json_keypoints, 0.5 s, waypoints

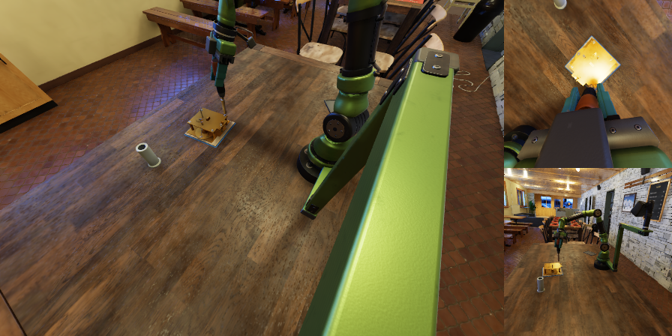R 435 24 216, 17 30 -94, 87 -50 0, 34. Camera 19 441 534, 30 -46 -83, -84 -55 0
{"arm": {"points": [414.6, -11.2, 329.0, 412.2, 37.7, 216.2, 458.7, 11.1, 216.3]}}

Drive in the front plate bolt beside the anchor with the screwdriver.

{"arm": {"points": [415.9, -11.1, 326.8, 428.2, 29.4, 214.1, 445.5, 19.4, 214.2]}}
